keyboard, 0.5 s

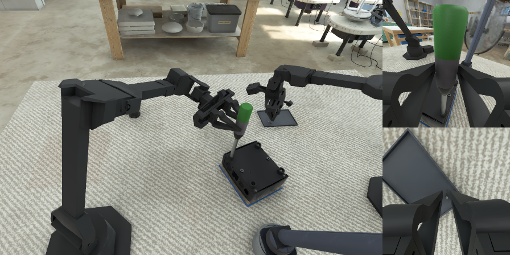R 359 591 625, 15 98 -8, -49 1 -87, 11. L 152 407 397, 73 16 -66, -67 0 -74, 32. Camera 625, 3 73 68, 100 -5 0

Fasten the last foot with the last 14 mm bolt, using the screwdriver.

R> d1 f15 s1 x1 L> r4 x4
